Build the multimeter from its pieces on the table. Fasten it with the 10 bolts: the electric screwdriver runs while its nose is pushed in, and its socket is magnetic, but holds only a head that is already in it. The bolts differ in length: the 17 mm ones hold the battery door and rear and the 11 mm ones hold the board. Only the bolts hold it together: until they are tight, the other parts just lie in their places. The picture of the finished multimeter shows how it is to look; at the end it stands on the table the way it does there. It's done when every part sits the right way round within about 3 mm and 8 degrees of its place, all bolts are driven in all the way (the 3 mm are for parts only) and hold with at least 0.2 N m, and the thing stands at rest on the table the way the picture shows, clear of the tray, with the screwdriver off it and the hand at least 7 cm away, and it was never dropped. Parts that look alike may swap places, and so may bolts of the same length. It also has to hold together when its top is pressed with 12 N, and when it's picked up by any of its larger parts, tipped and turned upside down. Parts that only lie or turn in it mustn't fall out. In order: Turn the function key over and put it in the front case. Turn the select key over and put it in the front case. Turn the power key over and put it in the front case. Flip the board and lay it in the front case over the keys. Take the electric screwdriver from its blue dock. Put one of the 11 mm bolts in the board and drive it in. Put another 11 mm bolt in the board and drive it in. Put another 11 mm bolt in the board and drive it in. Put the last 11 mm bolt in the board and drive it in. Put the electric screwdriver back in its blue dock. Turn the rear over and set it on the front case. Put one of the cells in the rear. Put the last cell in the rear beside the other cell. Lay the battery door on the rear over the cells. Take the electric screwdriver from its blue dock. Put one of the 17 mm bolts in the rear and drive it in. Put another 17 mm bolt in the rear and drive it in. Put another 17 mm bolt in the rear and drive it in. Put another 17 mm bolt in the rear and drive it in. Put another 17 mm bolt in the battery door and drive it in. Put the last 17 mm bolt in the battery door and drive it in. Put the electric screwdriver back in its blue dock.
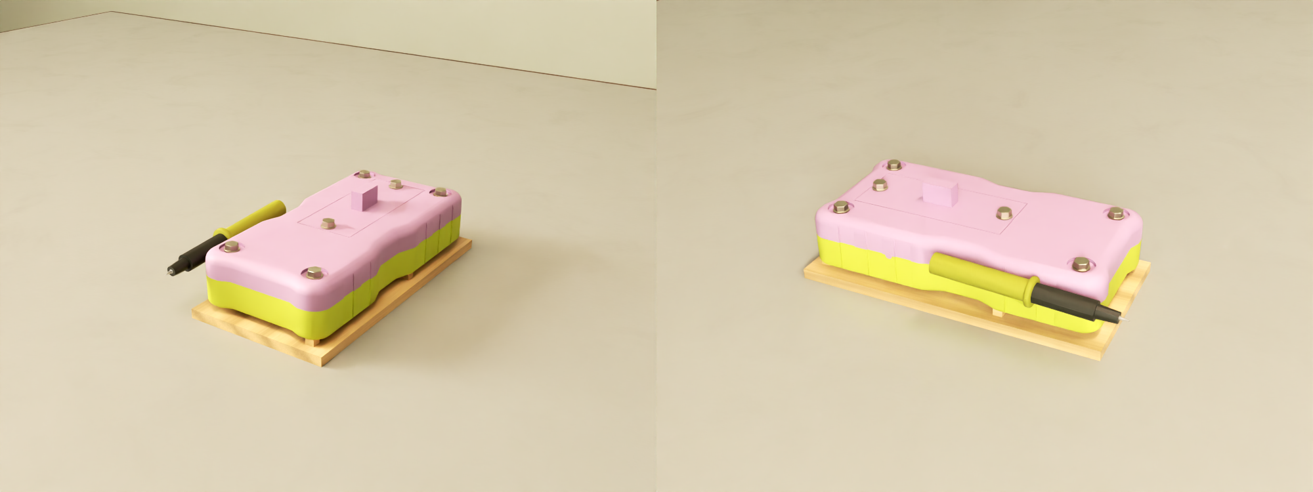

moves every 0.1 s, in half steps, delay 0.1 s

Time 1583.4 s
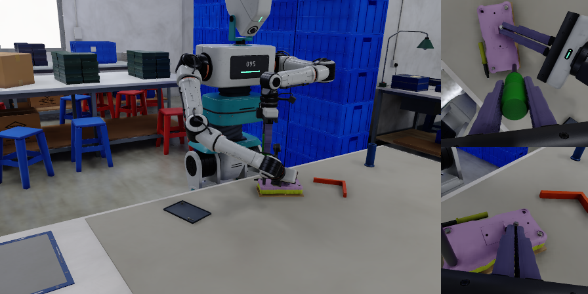C518 R569645605537551578591500458003e479589587 L542615600499600499507500400032e604542646

hold
L501512502
hold
hold
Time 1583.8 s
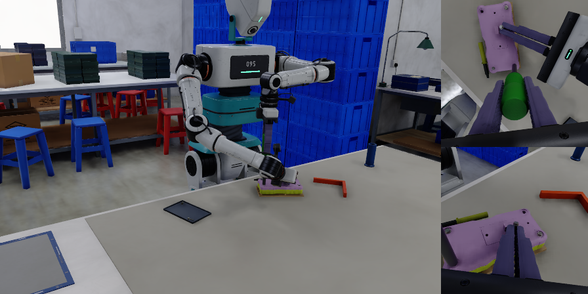C518 R569645605537551578591500457003e479589587 L542615600499600499507499400032e604542646

hold
hold
L502512499
hold
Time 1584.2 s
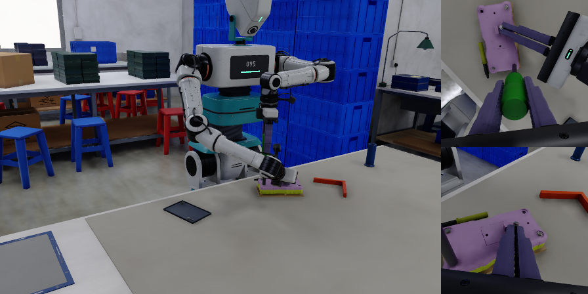C518 R569645605537551578591500457003e479589587 L542615600499600499507499400032e604542646

L500512500
hold
L501514502
hold
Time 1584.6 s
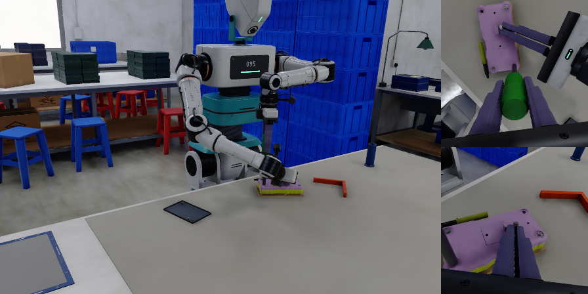C518 R569645605537551578591500457003e479589587 L542615600499600499507499400032e604542646

hold
hold
hold
hold
